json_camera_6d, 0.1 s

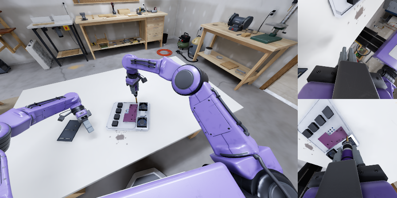R -94 -57 683, 0 66 76, 45 -68 59, 32. L -348 186 593, 50 86 3, 57 -31 -76, 9. Base. Camera 655, 0 -66 -75
{"right": {"position": [-0.094, -0.057, 0.683], "rotation": [-0.895, -0.337, 0.292, 0.446, -0.676, 0.587], "gripper": 0.032}, "left": {"position": [-0.348, 0.186, 0.593], "rotation": [0.646, -0.400, 0.650, 0.574, -0.306, -0.760], "gripper": 0.009}, "base": [0.000, 0.000, 0.000]}

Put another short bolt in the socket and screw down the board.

{"right": {"position": [-0.094, -0.058, 0.682], "rotation": [-0.895, -0.337, 0.293, 0.447, -0.675, 0.587], "gripper": 0.000}, "left": {"position": [-0.370, 0.182, 0.600], "rotation": [0.730, -0.435, 0.527, 0.526, -0.135, -0.840], "gripper": 0.010}, "base": [0.000, 0.000, 0.000]}
